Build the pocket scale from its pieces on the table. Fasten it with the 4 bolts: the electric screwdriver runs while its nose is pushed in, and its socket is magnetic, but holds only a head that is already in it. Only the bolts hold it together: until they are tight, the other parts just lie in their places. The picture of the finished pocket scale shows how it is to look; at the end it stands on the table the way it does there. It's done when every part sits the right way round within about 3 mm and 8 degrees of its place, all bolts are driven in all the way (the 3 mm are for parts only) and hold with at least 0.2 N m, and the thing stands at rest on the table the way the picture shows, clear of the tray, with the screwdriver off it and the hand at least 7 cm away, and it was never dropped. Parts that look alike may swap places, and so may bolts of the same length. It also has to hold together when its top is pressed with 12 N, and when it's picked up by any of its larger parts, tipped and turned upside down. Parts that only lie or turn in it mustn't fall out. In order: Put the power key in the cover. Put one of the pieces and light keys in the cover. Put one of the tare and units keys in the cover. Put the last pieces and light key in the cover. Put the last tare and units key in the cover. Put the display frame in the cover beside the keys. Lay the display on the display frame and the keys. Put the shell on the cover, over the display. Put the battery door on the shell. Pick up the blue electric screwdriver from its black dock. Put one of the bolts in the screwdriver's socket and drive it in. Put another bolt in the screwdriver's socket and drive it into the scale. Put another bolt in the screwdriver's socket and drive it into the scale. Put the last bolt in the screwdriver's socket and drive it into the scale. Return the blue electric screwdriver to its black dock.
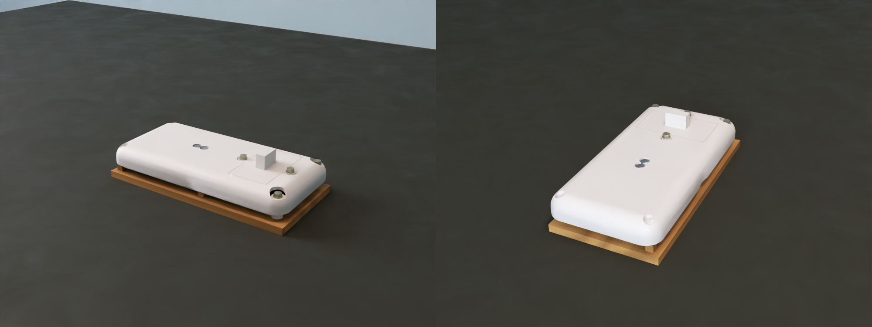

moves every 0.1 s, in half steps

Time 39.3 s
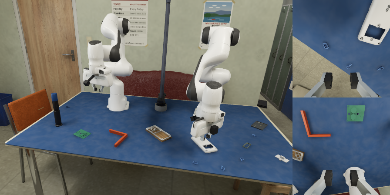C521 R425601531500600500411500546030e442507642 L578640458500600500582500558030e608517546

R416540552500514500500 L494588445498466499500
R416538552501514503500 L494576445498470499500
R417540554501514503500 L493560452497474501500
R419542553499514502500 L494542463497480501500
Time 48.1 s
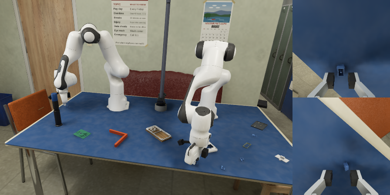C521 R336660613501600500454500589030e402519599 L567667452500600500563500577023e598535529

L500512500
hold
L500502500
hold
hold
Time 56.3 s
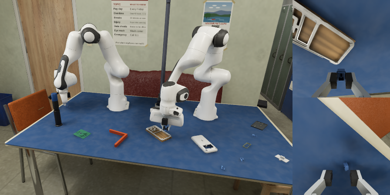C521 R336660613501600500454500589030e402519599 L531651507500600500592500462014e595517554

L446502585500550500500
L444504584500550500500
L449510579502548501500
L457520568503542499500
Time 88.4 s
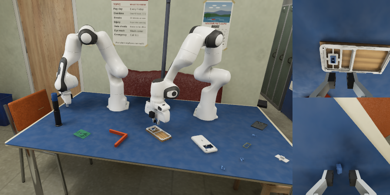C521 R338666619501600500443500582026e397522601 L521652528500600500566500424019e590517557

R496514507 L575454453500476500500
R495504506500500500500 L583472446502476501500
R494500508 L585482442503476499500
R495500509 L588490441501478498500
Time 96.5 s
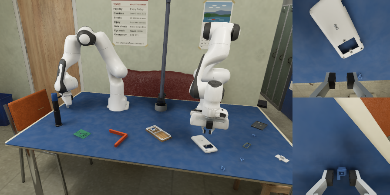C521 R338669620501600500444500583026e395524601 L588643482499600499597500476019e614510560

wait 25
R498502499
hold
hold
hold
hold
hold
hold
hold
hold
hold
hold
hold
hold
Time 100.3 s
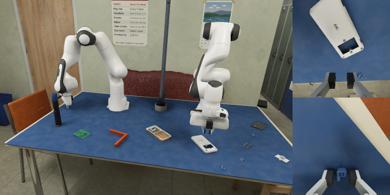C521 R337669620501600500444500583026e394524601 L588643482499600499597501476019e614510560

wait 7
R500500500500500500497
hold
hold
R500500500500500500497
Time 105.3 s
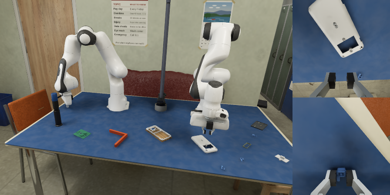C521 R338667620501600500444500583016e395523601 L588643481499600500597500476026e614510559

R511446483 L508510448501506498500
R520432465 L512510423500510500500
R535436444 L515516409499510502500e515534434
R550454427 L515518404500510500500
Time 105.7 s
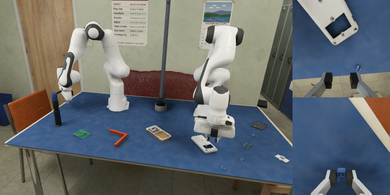C521 R343655611500600500444500583016e409514603 L591646464500600500595500469030e615515548

R556472416 L516522403500510500500
R557486414500498500500 L517524403500510500500
R558496413 L517532408497510501500
R559498411 L516540416497510501500
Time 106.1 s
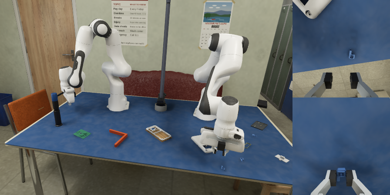C521 R355652592500600501444499583016e419510605 L594652445500600500593501462030e617526534

R556498412 L511544434498510499500
R556500412 L508540453498506499500
R557500410 L504530470497504501500
R559498411498498499500 L505518482497502501500
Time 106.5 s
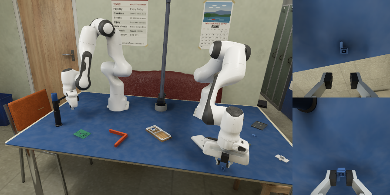C521 R367652573500600501444499583016e424509603 L596659435500600500591501458030e618535525

R558498413 L502508492
R558498413
R559500411 L500500500
R559500413 L498498499
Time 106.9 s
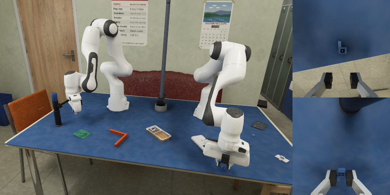C521 R379652555500600501444499583016e428509599 L596660435500600500591500458030e618536524

R559498415
R558496417498498499500
R561496419
R569498425
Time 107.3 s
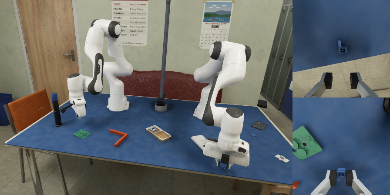C521 R391652537500600500443500582016e432510593 L596660435500600500591500458030e618536524

R582498436500498500500
R592498450
R599496469
R601498486
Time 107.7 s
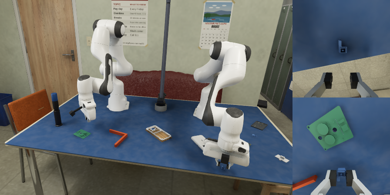C521 R410651528499600501443499582016e437511591 L596660435500600500591500458030e618536524

R606500495499498497500
R606504498
R606502500
R603500500500498500500
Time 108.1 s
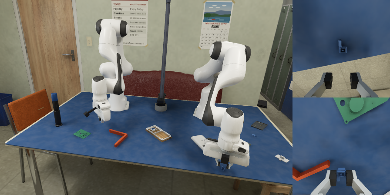C521 R433652527500600501442499582016e443510593 L596660435500600500591500458030e618536524

R603500500
R607502500
R609502501
R609500501
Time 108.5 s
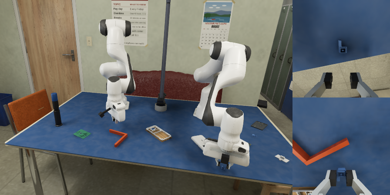C521 R455652527499600500442499582016e448510593 L596660435500600500591500458030e618536524

R606500502e538504501
R604500503501498498500
R601500504
R601500504
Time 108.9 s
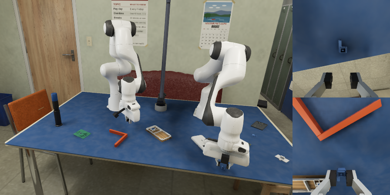C521 R477652528499600501442499581016e456511593 L596660435500600500591500458030e618536524

R604500503
R606502504
R604508503498498499500
R598516505
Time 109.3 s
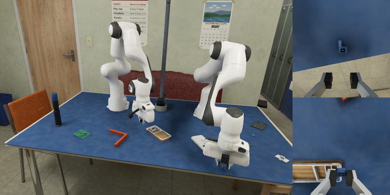C521 R499654528499600500441499581016e464513591 L596660435500600500591500458030e618536524

R584526502
R564534501
R540536500
R521532497
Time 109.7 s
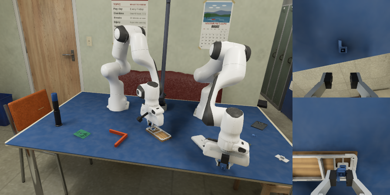C521 R511660528499600500441499581016e473519587 L596660435500600500591500458030e618536524

R506526496
R501520498
R500512500
hold
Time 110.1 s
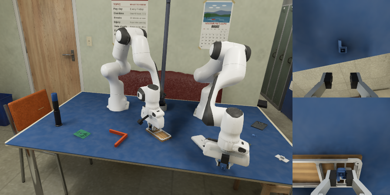C521 R512664528500600500441500581016e476521584 L596660435500600500591500458030e618536524

R498500499
hold
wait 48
R501502498
R499506497501500498500
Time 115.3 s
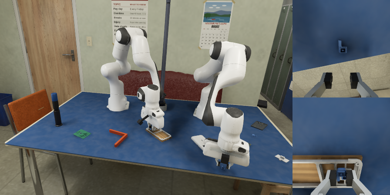C521 R511664528500600500441500581016e476522584 L596660435500600500591500458030e618536524

R499508497
R500508496
hold
hold
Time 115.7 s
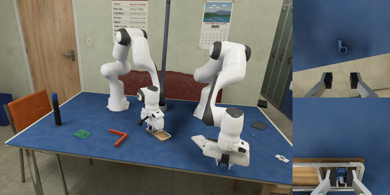C521 R511665527501600500441500581016e476523582 L596660435500600500591500458030e618536524

R500500500
hold
hold
hold
hold
hold
hold
hold
hold
hold
hold
hold
hold
hold
hold
hold
hold
hold
R499500502
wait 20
R500502500
R500504500
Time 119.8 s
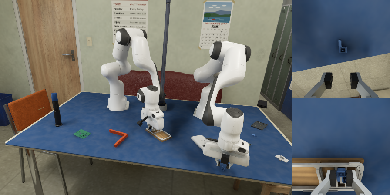C521 R511666527501600500441500581016e476523582 L596660435500600500591500458030e618536524

R500506500
hold
hold
hold
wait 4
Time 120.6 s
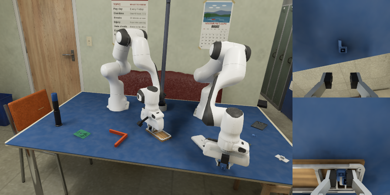C521 R511666527501600500441500581016e476523582 L596660435500600500591500458030e618536524

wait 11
R500500500500500500514
R500500500500500500505
hold
hold
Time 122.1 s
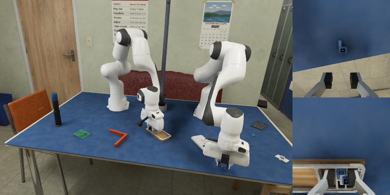C521 R511666527501600500441500581021e476523582 L596660435500600500591500458030e618536524

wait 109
L500500500500500500494
L504506506
L508514515
L513524527500500500505
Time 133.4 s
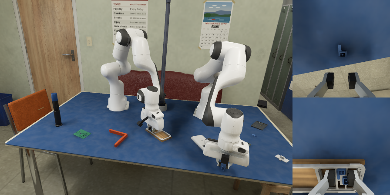C521 R511666527501600500441500581021e476523582 L597662437500600500591500458024e618536524

L515528532
L514528530500498500500
L509522518
L504518509
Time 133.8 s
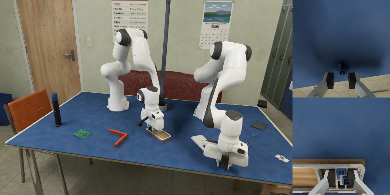C521 R511666527501600500441500581021e476523582 L599667442500600499591500459024e619536524

L503514504
L502510501
L500504500
L500502500
hold
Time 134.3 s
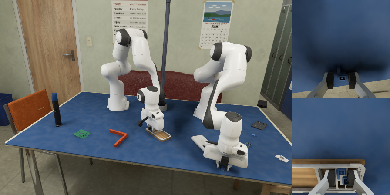C521 R511666527501600500441500581021e476523582 L599669442500600500591500459024e619537523

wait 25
L500498500
hold
hold
hold
hold
hold
hold
hold
hold
hold
hold
hold
hold
hold
hold
hold
hold
hold
hold
L500500500500500500497
hold
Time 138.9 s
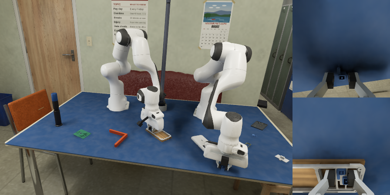C521 R511666527501600500441500581021e476523582 L599669442500600500591500459024e619537523

hold
L500500500500500500497
hold
L500500500500500500497
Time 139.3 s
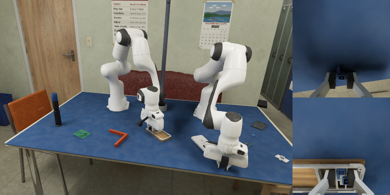C521 R511666527501600500441500581021e476523582 L599669442500600500591500459018e619537523

hold
L500500500500500500497
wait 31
R500492500 L500492500500500500494
R498478499 L497478501
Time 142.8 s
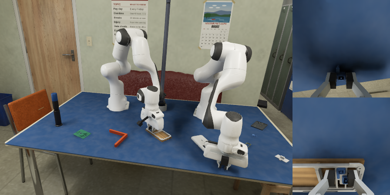C521 R511665527501600500441500581021e476523582 L599668442500600500591500459016e619537524

R488458496500494500500 L489456508500502500494
R473438491500488500500 L477434524500506500500
R454430485500482500500 L459430542500510500500
R430436483500476500500 L442442558500512500500
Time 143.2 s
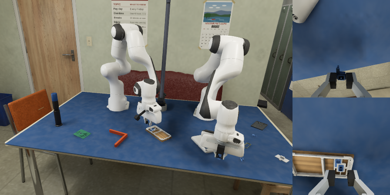C521 R504653525501600500433501574021e468516589 L593655448499600499589500454016e618528531

R412454484502474501500 L428464571503512499500
R403470483502476501500 L422478575503512499500
R400484481502476501500 L420492574502514501500
R399488478500476500500 L419500571502514501500
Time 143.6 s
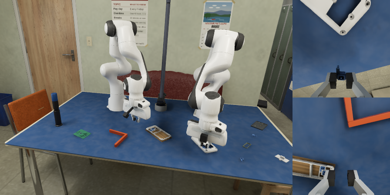C521 R484647522501600501420500560021e457511593 L577651464499600499584500446016e613521540

R400490476499476502500 L419504571500512500500
R399492474499476502500 L420504574500512500500
R396494475502476501500 L420502574500512500500
R396492475500478500500 L423498573502512501500
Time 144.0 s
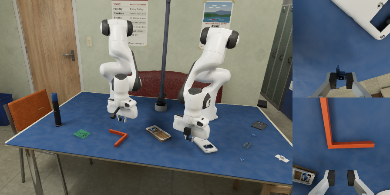C521 R462645517501600501410500544021e451510594 L561651480500600499579500439016e607518545

R399492474499478502500 L422496575502512501500
R400492476499478502500 L421498577500512500500
R410494479499480502500 L423500577500512500500
R424496482499484502500 L425502574502512501500
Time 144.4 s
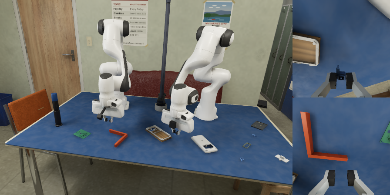C521 R442644512500600500404500529021e446510593 L545651496500600499574500433016e602516551

R444498487501488503500 L425502572502512501500
R463498493500492500500 L421502572500512500500
R482498495500496500500 L420500574500512500500
L423500573500512500500
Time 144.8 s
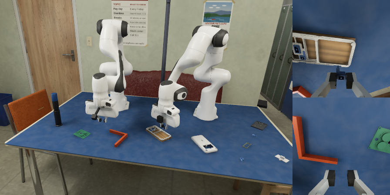C521 R435643511500600501403500524021e444510592 L528651511500600500568500427016e596517554

R498500499 L425502574502514501500
L424510576502514501500
L430520568499512502500
L443532554499510502500
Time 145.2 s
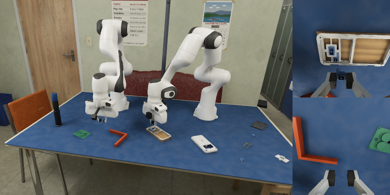C521 R435643511500600501403500524021e444510592 L513654527500600500561500421016e588519555

L462538535499506502500
L478540520500504500500
L488534510
L496528504
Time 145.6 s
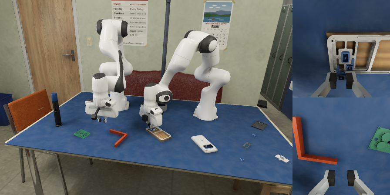C521 R435643511500600501403500524021e444510592 L509662531500600500559500419016e581524552

L499518502
L500510500
L501502498
hold
hold
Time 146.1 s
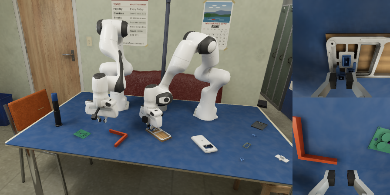C521 R435643511500600501403500524021e444510592 L509664531500600500559500419016e580526551

hold
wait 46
L500504500
L499506502
L499508502e498506490
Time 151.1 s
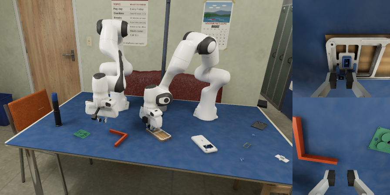C521 R435643511500600501403500524021e444510592 L509665531500600500559500419016e579526551

L497506501
hold
hold
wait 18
L503500499
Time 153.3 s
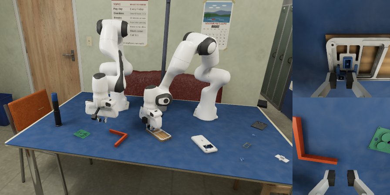C521 R435643511500600501403500524021e444510592 L509665531500600500559500419016e579527550

hold
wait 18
L500500500500500500514
L500500500500500500505
hold
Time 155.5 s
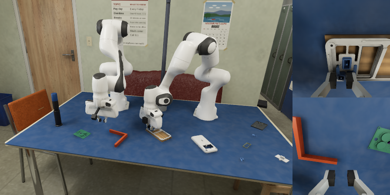C521 R435643511500600501403500524021e444510592 L509665531500600500559500419020e580527550

hold
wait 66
L501494498
L501480498
L509462491500498500500
